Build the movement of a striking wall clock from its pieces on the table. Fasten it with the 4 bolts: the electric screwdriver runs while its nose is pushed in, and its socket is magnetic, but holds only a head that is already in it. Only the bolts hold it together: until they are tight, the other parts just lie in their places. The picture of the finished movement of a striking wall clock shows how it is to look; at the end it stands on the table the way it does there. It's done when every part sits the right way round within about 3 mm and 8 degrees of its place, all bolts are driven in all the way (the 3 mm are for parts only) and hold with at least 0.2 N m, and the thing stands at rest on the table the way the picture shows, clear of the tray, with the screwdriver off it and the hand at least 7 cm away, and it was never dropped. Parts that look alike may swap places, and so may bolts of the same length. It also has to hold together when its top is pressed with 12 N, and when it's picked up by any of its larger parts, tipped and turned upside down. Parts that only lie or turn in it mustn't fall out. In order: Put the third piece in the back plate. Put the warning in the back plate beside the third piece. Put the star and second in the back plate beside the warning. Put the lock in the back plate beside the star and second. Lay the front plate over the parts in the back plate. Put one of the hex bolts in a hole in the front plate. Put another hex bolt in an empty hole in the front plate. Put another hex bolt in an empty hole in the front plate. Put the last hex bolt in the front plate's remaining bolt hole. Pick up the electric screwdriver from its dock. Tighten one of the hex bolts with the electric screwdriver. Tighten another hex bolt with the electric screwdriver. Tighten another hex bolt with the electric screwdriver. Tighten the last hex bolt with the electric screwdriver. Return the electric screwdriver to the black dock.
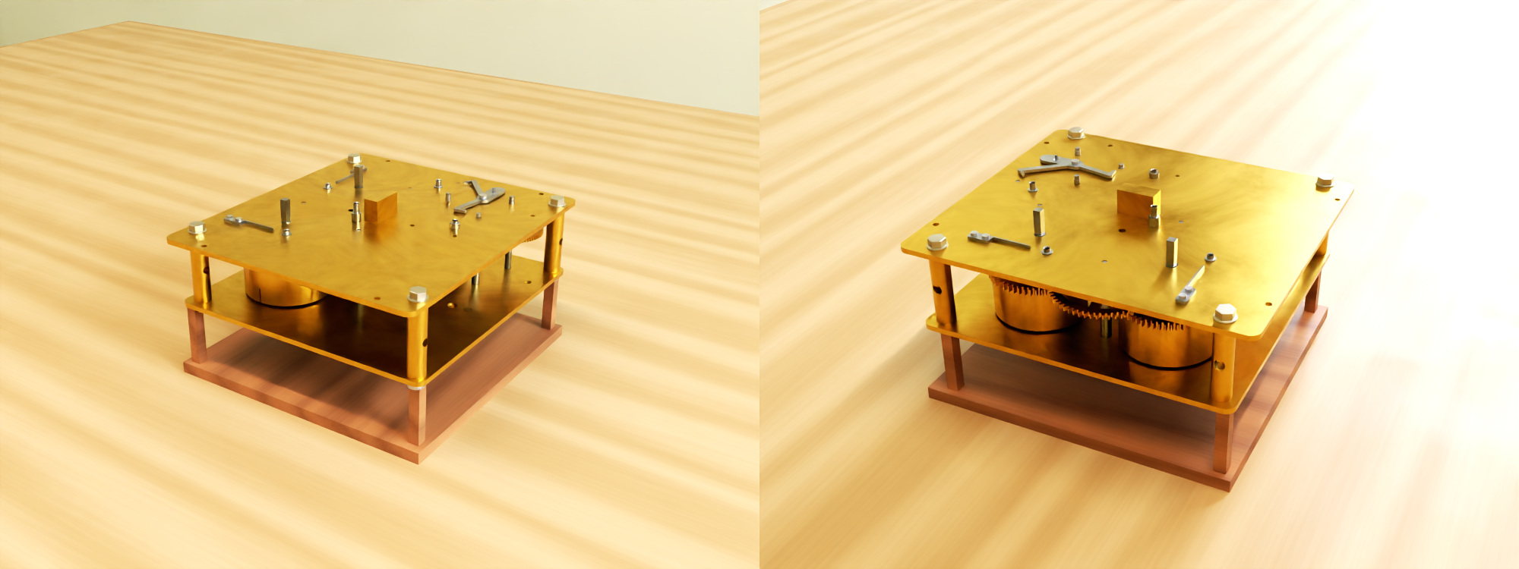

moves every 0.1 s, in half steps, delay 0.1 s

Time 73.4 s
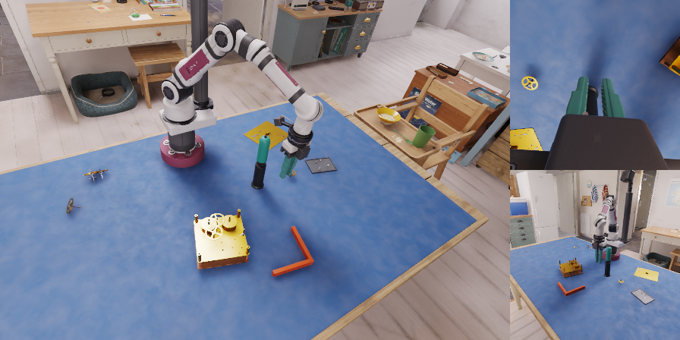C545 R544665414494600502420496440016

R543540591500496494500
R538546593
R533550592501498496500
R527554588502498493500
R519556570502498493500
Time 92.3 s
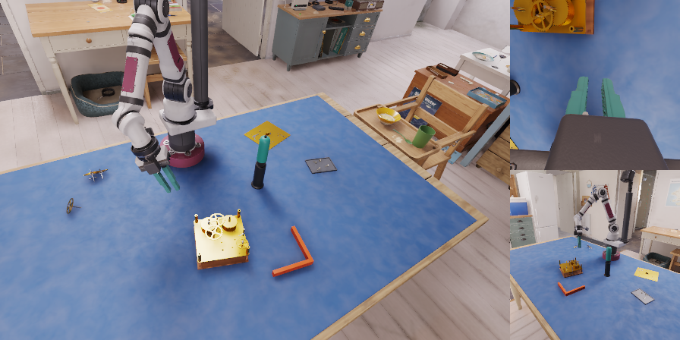C545 R452670397537593497408536487016

R409510550488506489500
R408512548486506490500
R408516548484506491500
R408520548483506493500
R407520548484508495500
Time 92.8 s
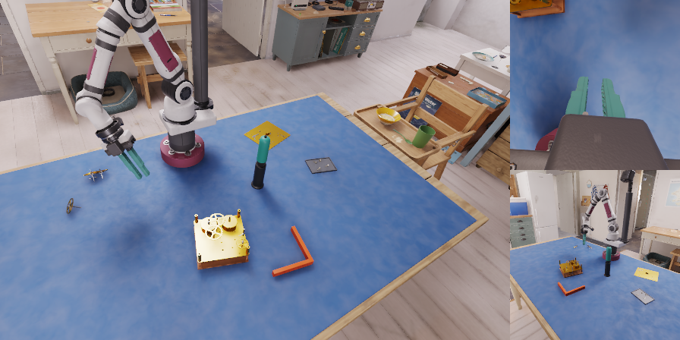C545 R427673411548586480412546486016

R407522548482508496500
R408524548480508496500
R408526548478508499500
R408530546479510501500
R407532544478510503500
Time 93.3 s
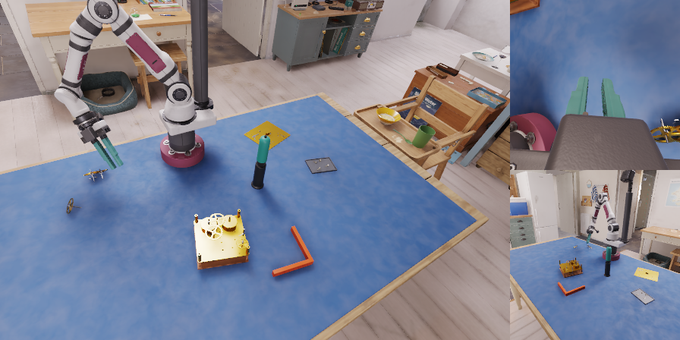C545 R402679424549577459413547483016

R407534544479512505500
R407536544477512508500
R408538541477512508500
R433538527484510508500
R464536506489508506500
